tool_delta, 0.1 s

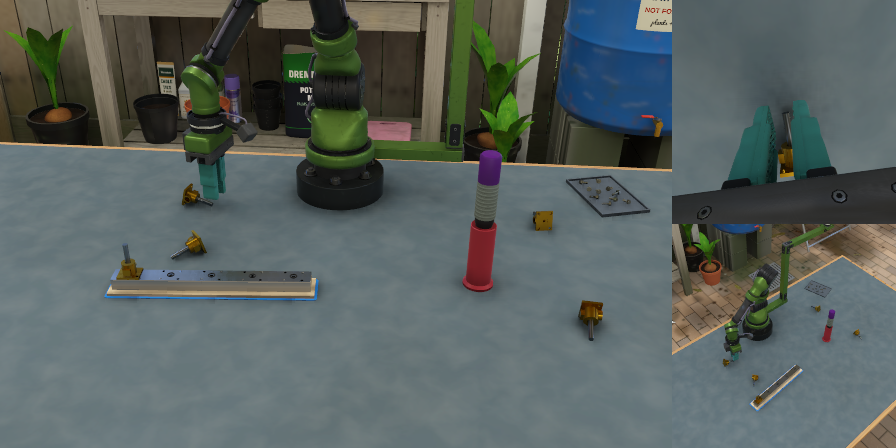R -232 631 1235, 0 100 0, -33 0 -94, 17. Camera 668, 0 50 87, 100 1 0

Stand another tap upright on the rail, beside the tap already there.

R500500502
